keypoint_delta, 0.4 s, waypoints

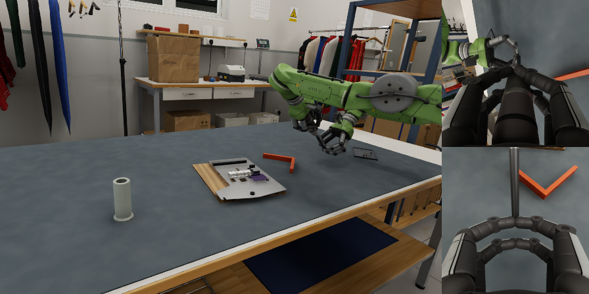R 445 344 1060, -59 72 -36, -52 0 85, 0, tips 19 -6 131, 18 6 130, -18 6 131, -18 -6 131. L 352 227 1005, 60 68 43, -57 74 -36, 0, tips 22 5 141, 18 -10 144, -18 -9 143, -18 17 145. Base. Camera 404, 2 31 95, 100 -6 0

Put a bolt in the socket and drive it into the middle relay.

R510510503501500500501500500t500504498i500497498m500496497r500504497 L500500500501499500501499500t496492495i500522487m500521487r500472486 B500500500
